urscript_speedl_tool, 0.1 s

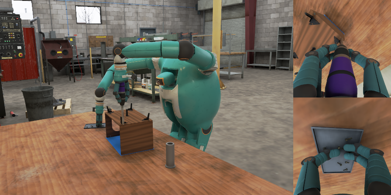R -349 556 1762, -10 99 -8, 21 -6 -98, 7, tips 0 -13 130, 12 11 131, -12 11 131. L -131 268 1274, -2 100 1, -46 0 -89, 21, tips 0 20 144, 12 -19 146, -12 -18 145. Base. Camera 1319, -1 20 98, 100 3 0

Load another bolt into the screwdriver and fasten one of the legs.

speedl(in_tool([0.000, 0.000, 0.000, 0.00, 0.00, 0.00]), a=5) # right
rq_move(234) # right
set_thumb([0.000, 0.000, 0.000]) # right
set_index([0.000, 0.000, 0.000]) # right
set_middle([0.000, 0.000, 0.000]) # right
speedl(in_tool([0.003, -0.007, 0.000, -0.10, -0.01, -1.02]), a=5) # left
rq_move(243) # left
set_thumb([0.000, 0.000, 0.000]) # left
set_index([0.000, 0.000, 0.000]) # left
set_middle([0.000, 0.000, 0.000]) # left
set_base([0.000, 0.000, 0.00])
